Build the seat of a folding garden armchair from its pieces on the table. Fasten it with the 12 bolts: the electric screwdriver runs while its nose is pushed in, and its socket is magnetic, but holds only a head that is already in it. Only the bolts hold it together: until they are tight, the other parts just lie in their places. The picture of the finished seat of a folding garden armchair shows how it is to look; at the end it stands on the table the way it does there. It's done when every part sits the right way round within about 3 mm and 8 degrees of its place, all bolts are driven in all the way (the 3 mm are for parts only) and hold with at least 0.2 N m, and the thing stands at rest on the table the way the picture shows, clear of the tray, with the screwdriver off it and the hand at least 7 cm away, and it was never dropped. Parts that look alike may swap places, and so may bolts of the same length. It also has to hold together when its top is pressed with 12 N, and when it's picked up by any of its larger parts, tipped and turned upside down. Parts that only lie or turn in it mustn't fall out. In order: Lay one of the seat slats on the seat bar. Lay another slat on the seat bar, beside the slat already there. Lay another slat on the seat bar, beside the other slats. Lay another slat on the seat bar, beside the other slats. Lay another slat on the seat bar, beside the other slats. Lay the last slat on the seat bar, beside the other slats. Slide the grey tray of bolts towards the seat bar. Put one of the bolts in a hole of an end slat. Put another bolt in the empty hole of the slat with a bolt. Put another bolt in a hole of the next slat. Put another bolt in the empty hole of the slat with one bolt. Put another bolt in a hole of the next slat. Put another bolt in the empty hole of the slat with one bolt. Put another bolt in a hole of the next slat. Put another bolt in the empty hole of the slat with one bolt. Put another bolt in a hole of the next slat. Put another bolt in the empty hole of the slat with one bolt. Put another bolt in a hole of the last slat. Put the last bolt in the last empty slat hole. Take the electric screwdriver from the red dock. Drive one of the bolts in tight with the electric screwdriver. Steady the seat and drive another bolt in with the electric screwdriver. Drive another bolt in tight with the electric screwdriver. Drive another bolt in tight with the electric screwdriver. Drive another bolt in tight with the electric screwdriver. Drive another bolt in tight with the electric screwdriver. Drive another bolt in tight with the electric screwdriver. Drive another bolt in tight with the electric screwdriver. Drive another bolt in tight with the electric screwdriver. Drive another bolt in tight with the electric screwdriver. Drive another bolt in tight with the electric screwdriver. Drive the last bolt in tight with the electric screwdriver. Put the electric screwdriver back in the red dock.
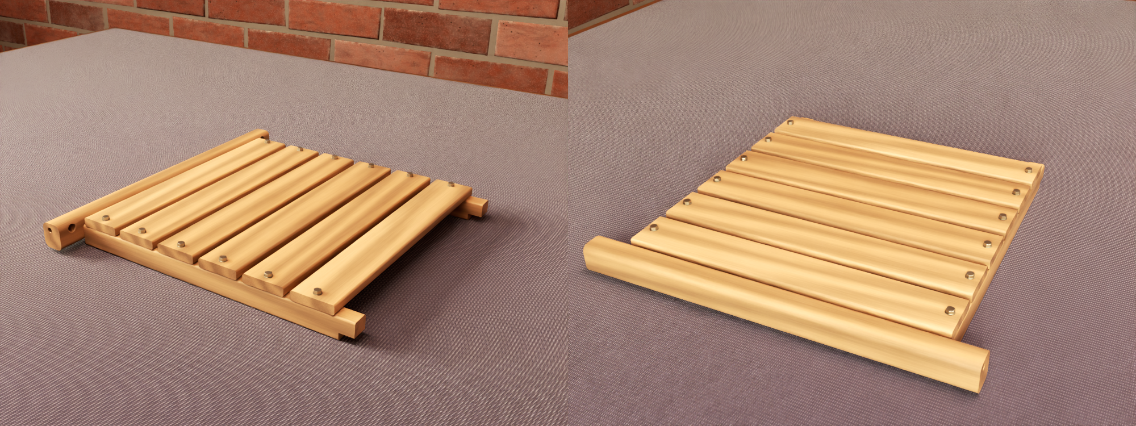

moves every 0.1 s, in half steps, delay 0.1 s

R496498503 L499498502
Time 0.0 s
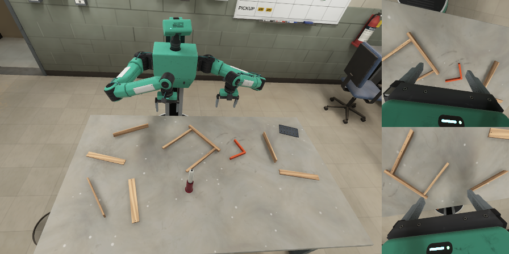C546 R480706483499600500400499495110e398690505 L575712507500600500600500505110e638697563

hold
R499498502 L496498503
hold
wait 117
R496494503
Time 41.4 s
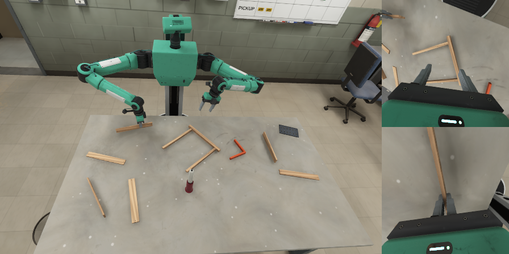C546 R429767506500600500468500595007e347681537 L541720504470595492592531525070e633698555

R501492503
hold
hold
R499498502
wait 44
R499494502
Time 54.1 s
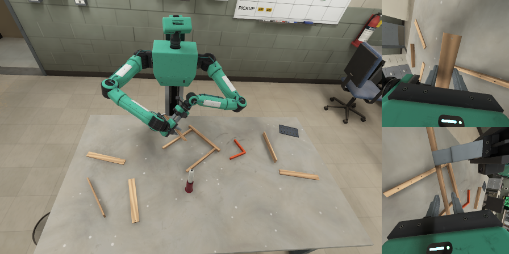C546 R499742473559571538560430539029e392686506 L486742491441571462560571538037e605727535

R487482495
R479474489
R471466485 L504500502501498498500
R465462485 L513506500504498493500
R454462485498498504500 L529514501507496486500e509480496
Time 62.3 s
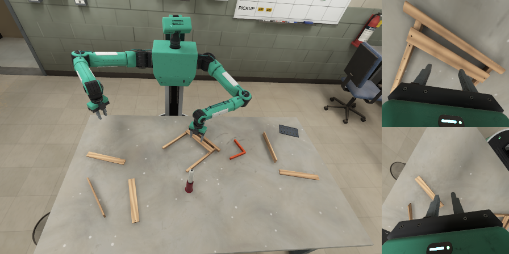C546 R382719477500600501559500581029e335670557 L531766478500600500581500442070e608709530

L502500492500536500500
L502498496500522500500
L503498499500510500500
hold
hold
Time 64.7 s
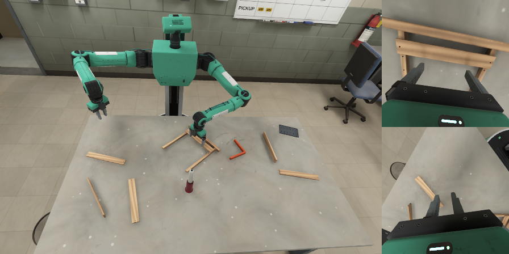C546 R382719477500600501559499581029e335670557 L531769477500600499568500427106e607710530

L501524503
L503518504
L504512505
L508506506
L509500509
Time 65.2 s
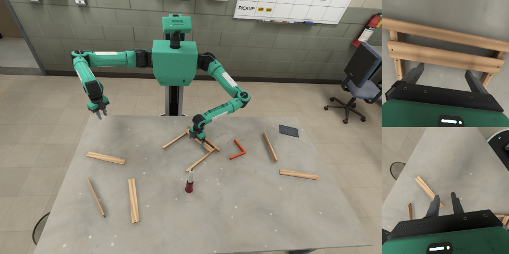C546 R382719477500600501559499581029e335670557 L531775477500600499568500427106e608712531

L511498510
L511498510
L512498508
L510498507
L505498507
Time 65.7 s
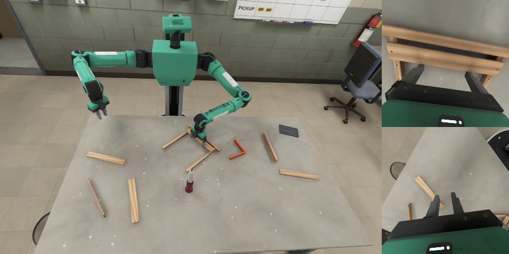C546 R382719477500600501559499581029e335670557 L533775479500600499568500427106e610712533

L504498506
hold
hold
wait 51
L502496501
L502492501
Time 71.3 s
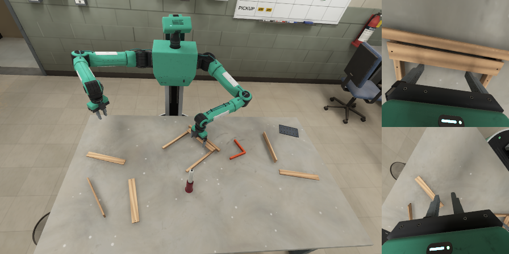C546 R382719477500600501559499581029e335670557 L534774480500600499568500427106e610712533

L500482500
L498474499
L498468499
L497464501
L497460501
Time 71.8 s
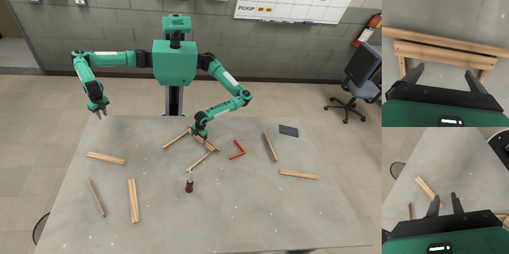C546 R382719477500600501559499581029e335670557 L533767479500600499568500427106e610709532

L498462499
L500470500e497482492
L500478500
L502486501
L501492503
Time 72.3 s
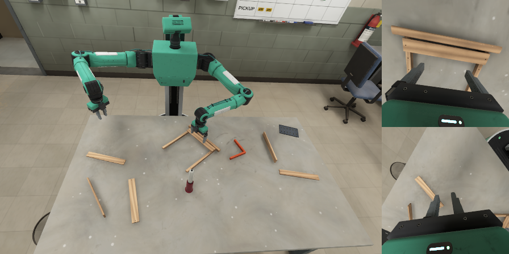C546 R382719477500600501559499581029e335670557 L533761479500600499568500427106e611705531

hold
hold
hold
B500499500
B500494500
B500486500
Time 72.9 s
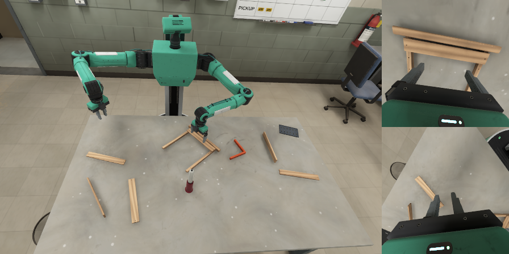C546 R381719477500600501559500581029e334670557 L532761479500600499568500427106e610705531

B500475500
B500465500
B500457500
B500450499
B500443499
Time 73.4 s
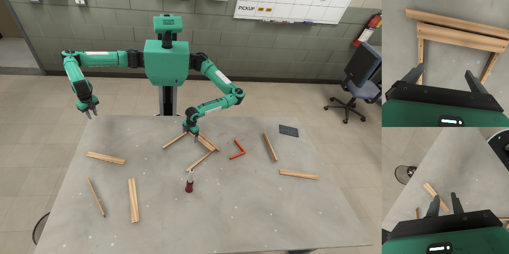C546 R361719476500600501559500581029e315670556 L512761478500600499568500427106e590705530

B500438500
B499434500
B499432499
B500431499
B500432499
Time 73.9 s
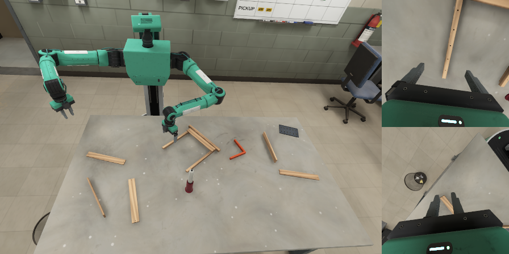C546 R325719475500600501559500581029e279670555 L476760476500600499568500427106e554705528

B500434500
B500438500
B500443500
B499449499
B500456499
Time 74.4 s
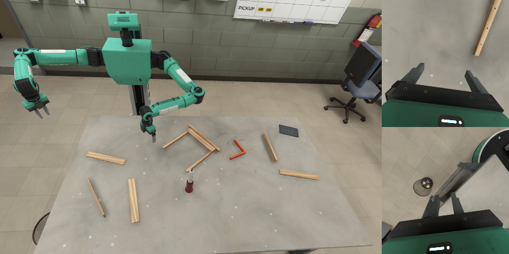C546 R292720473500600501559499581029e247670554 L444761475500600499568500426106e522705527

B500466500
B500475500
B500484500
B500494499
B500500493
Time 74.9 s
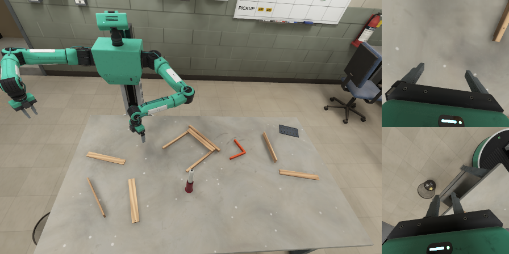C546 R280720473500600501559499581029e235670554 L431761474500600499568500426106e510705526

B500501484
B500500474
B500500463
B500500453
B500500445
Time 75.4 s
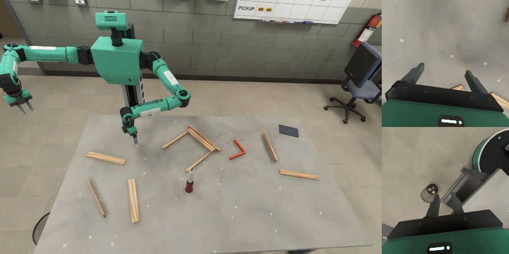C546 R262719488500600501570499572029e228670571 L412761469500600499557500418106e498705512

B500500437
B500500430
B500500426
B500500423
B500500420
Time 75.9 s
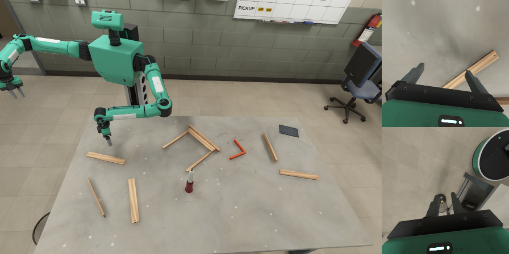C546 R234719522500600501585499553029e222670614 L375761467500600500536500407106e467705486

B500500420
B500500422
B500500425
B500500429
B500500435
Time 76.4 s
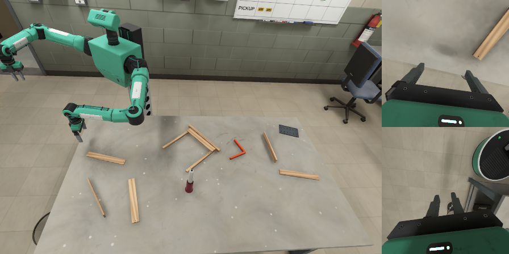C546 R212719573501600500597499524029e227670660 L330761477500600500505500400106e426705468

B500500442
B500500450
B500500460
B500500470
B500500481
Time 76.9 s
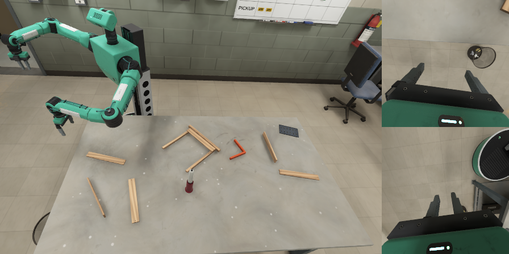C546 R207719599501600500600499510029e237670687 L309761487500600500490500400106e400705464

B500500492
hold
hold
hold
hold
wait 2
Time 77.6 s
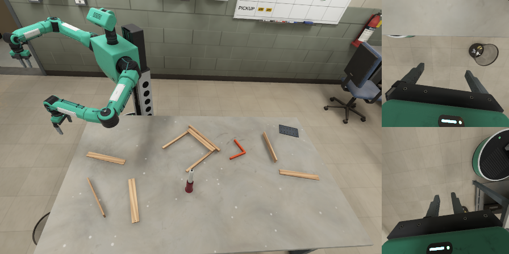C546 R207719601500600500600499508029e238670689 L308761488499600500489500401106e398705463

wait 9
L502494501
L502488501
L503476499
L504466497
L508464488500496500500
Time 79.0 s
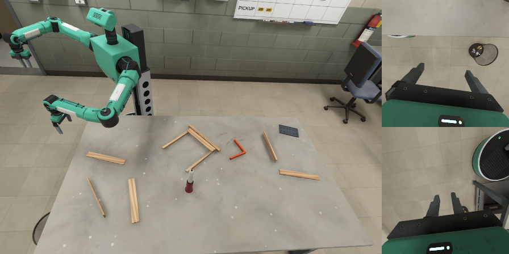C546 R207719601500600500600499508029e238670689 L308757488499600500489500401106e398703463

L517468475500490500500
L530480455500482500500
L543492437500476500500
L553502422500472500500
L556506416500468500460e561494495
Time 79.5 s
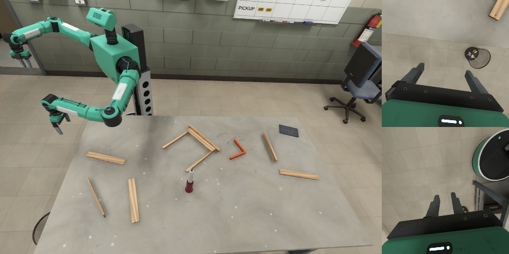C546 R207719601501600500600499508029e238670689 L316752474499600500507500400106e409701461

L556506412500466500460
L554504411500466500460
L557506410500466500477
L561508410500466500500
L565510416498466499500e547494504
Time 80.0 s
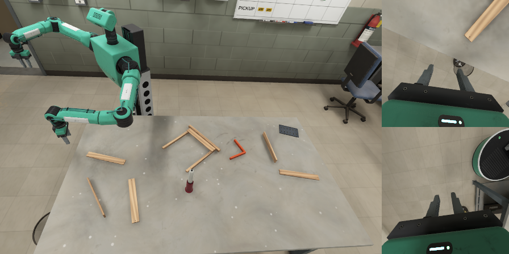C546 R207719601500600500600499508029e238670689 L331754450500600500538500407060e424700461

L568510423498466499500
L573510427500464500500
L577510429500464500500
L582508432498464499500
L585504433498466499500
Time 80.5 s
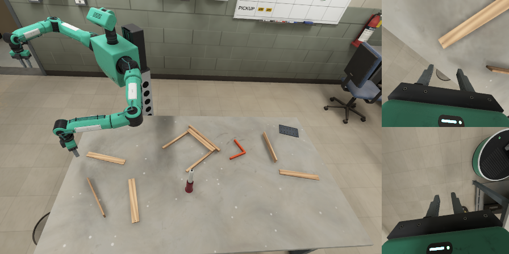C546 R207719601500600500600500508029e238670689 L349757432500600500564500423060e438699464

L585504438500466500500e546490510
L585506438499464502500
L585504435500464500500
L583504434500464500500
L585506435498464499500
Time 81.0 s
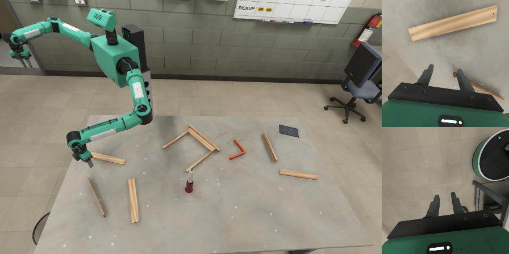C546 R207719601500600500600500508029e238671689 L372759414500600500585500448060e450698467

L584506440498464499500
L588508446500466500500e521492508
L592510452500466500500
L595510459498466499500
L598510467498466499500
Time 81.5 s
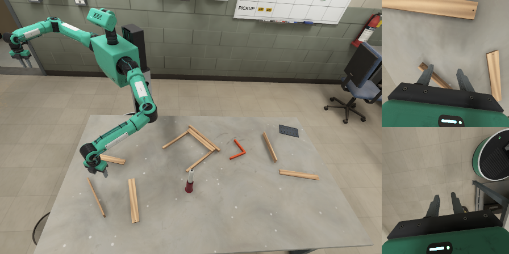C546 R207719601500600500600500508029e238670689 L396762399500600500598500479060e457696470

L600510470500466500500
L601512468500466500500
L600512468498466499500
L598510467498468499500
L587512470500472500500
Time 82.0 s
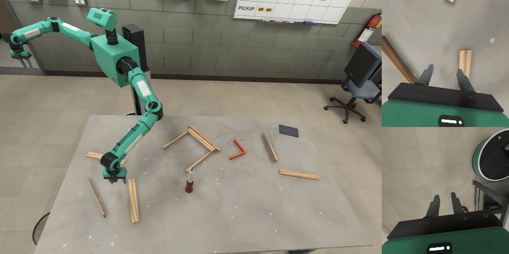C546 R208719601500600500600500508029e238670689 L422765390500600500599500511060e463696473

L570518477500476500500
L546524485498484499500
L527528491498492499500
L511524496
L503516499
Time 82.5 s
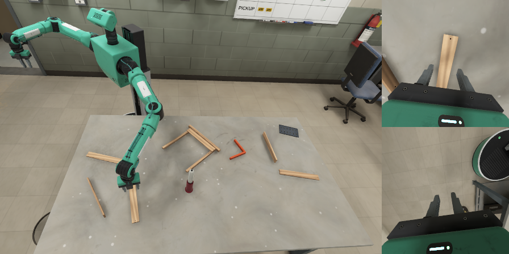C546 R208719601500600500600500508029e238670689 L436772384500600500596500526060e462699472

L499508502
hold
hold
L501496503
hold
hold
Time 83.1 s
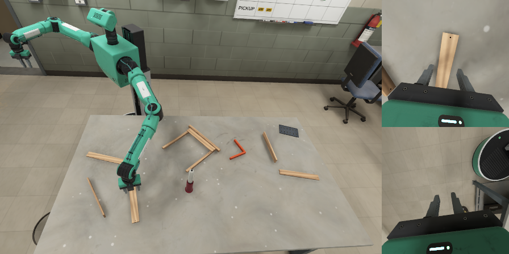C546 R208719601500600500600500508029e238670689 L437774384500600500597500526060e462699472

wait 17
L499500502
L497504501
L496506503e489498495
L498506504
L500506504500498500500
L500508504
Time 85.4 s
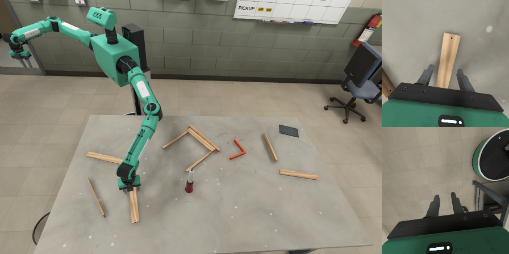C546 R208719601500600500600500508029e238670689 L436776385500600500596500527060e461699472

L501506503
L501506503
L499506502
L499506502
L501504503
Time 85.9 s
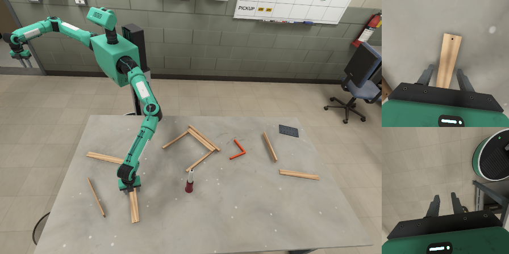C546 R208719601500600500600500508029e238670689 L436779385500600500596500527060e460700472

L501502503
hold
hold
L499496502500500500473
hold
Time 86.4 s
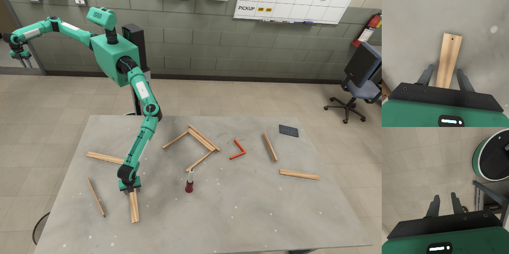C546 R208719601500600500600500508029e238670689 L436779385500600500596500527038e460700472

hold
hold
hold
L501498503500500500495
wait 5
L501496503500500500490
L501492503
L499484502
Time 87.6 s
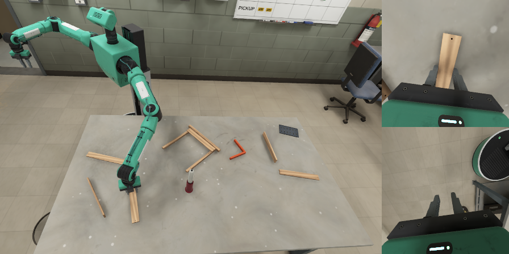C546 R208719601500600500600500508029e238670689 L436779385500600500596499527037e460700472

L499474502
L499464502
L503456504
L508454511
L518458522500498500500
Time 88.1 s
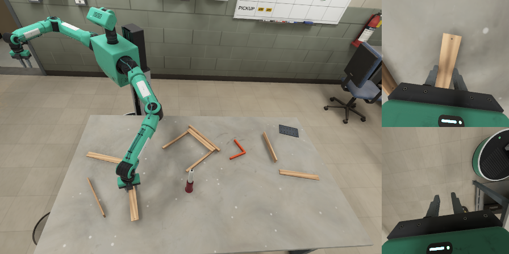C546 R208719601500600500600500508029e238670689 L437769386501600500596499527037e463697473

L528464537500496500500
L541472552500494500500
L552478565500490500500
L559482573502490501500
L565486576502490501500e568466559
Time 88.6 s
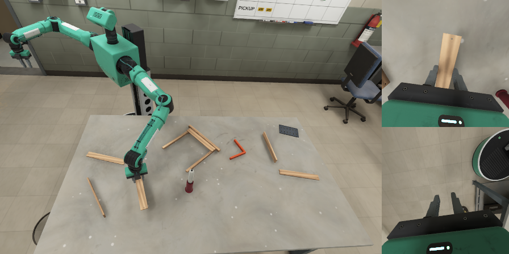C546 R208719601500600500600500508029e238670689 L449763401501600500594499534037e481687484

L567488576500490500500
L566486578500488500500e560464567
L567486579502488501500
L568490582501490503500
L571494581502490501500e547462571
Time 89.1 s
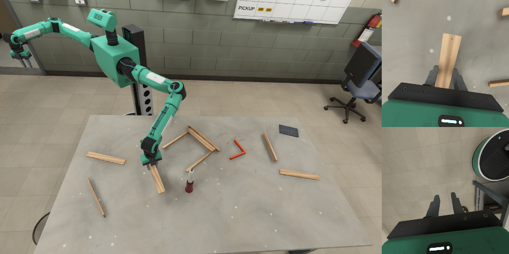C546 R208719601500600500600500508029e238671688 L466761420500600500591500542037e497676503

L570496578500490500500
L567498575500490500500
L569500576500488500500
L567496575500488500500
L568496577502490501500
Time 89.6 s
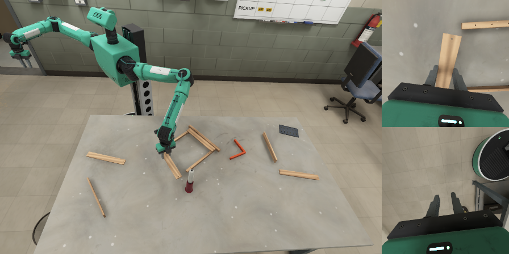C546 R208719601500600500600500508029e238670688 L486761443500600500585500552037e506667523

L568496577500490500500e521478573
L568496577500490500500
L566496578500488500500
L567498581500488500500
L567500579500490500500e509488574
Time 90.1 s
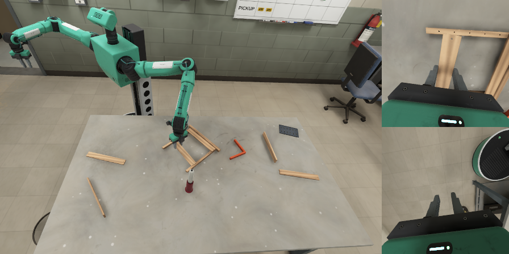C546 R208719601500600500600500508029e238670688 L502760462500600500580500560037e511661543

L568500577500490500500
L563502575500490500500
L558508572501490498500
L547516558503492499500
L536522540502494501500
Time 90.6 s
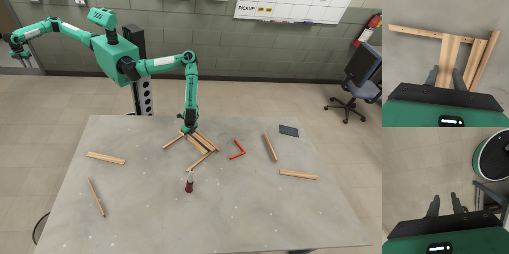C546 R207719601500600500600500508029e238670688 L518763481500600501574499567037e512659559

L522530523
L511532510
L504524505
L502512501e503512499
L502506501
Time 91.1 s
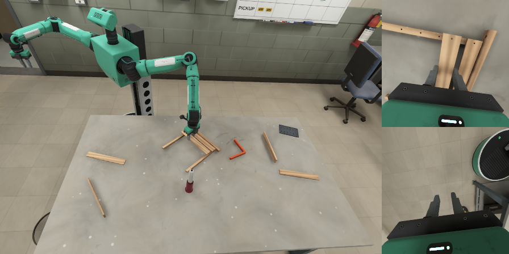C546 R207719601500600500600500508029e238670688 L521770483500600501573499568037e512663560

L502500501498500499500
hold
L499498502
hold
hold
